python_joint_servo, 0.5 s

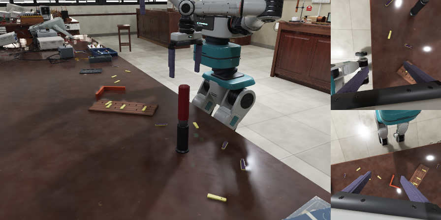R joints 137 31 -104 82 -52 107 -109, 428 -172 413, 0 0 -100, 34 94 0, 109. L joints 121 61 -114 107 -74 88 -38, 430 307 193, 0 -3 -100, 99 16 -1, 128. Torso joints 307. Base. Camera 977 1234 489, -40 -82 -40, -90 44 0
right.servo_j([2.392, 0.544, -1.807, 1.423, -0.899, 1.876, -1.895])
right.gripper.move(0.109)
left.servo_j([2.106, 1.063, -1.986, 1.863, -1.288, 1.542, -0.662])
left.gripper.move(0.128)
torso.move(0.307)
base.move(0.000, 0.000, 0.000)

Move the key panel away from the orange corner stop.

right.servo_j([2.425, 0.790, -2.014, 1.591, -0.981, 1.759, -1.457])
right.gripper.move(0.096)
left.servo_j([1.920, 0.773, -1.979, 1.565, -1.290, 1.346, -0.400])
torso.move(0.306)
